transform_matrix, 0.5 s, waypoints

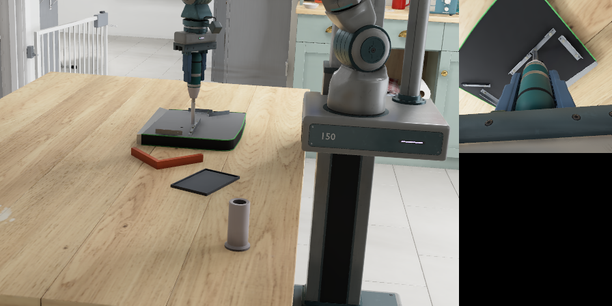R -26 -425 175, 0 0 -100, 75 -66 0, 36. Base. Camera 1964 -152 581, -95 -8 -29, -10 99 4
matrix: 0.660 0.752 -0.005 -0.026 0.752 -0.660 -0.003 -0.425 -0.005 -0.002 -1.000 0.175; gripper: 0.036
base: 0.000 0.000 0.000

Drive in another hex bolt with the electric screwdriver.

matrix: 0.660 0.751 -0.004 -0.024 0.751 -0.660 -0.004 -0.423 -0.006 0.000 -1.000 0.169; gripper: 0.026
